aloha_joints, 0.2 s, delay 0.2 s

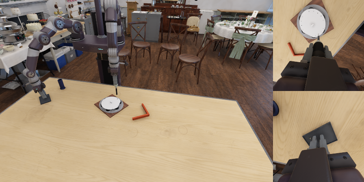R joints 21 72 35 41 8 38 -147, 482 -336 32, -6 10 -99, 87 49 0, 13. L joints 13 28 33 106 0 13 -87, 379 265 203, 0 0 -100, -96 -27 0, 37. Torso joints 834. Base. Camera 1240 593 782, -79 -15 -59, -20 98 2
[0.233, 0.489, 0.576, 1.847, -0.001, 0.229, -1.524, 0.40, 0.374, 1.262, 0.605, 0.712, 0.133, 0.664, -2.561, 0.14, 0.834, 0.000, 0.000, 0.000]

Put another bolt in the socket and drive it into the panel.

[0.234, 0.486, 0.575, 1.849, 0.001, 0.231, -1.526, 0.29, 0.368, 1.320, 0.581, 0.678, 0.124, 0.661, -2.521, 0.14, 0.834, 0.000, 0.000, 0.000]
